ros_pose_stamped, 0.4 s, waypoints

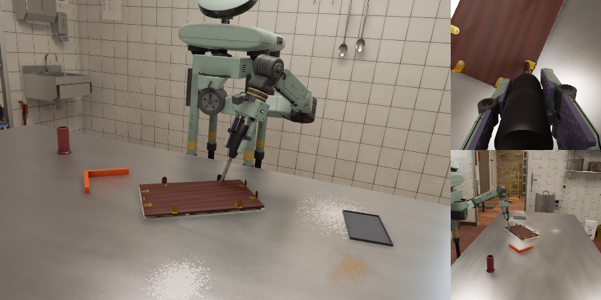R 573 219 133, 25 -23 -94, -48 -87 9, 34. Base. Camera 1494 492 403, -91 -30 -29, -34 94 8
pose: {position: {x: 0.5729, y: 0.2192, z: 0.1328}, orientation: {x: 0.956, y: -0.238, z: 0.153, w: 0.083}}
gripper: {position: 0.0336}
base: {forward: 0.0000, left: 0.0000, turn_left: 0.000}

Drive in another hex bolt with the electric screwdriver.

pose: {position: {x: 0.5946, y: 0.2093, z: 0.1380}, orientation: {x: 0.967, y: -0.242, z: 0.060, w: 0.056}}
gripper: {position: 0.0004}
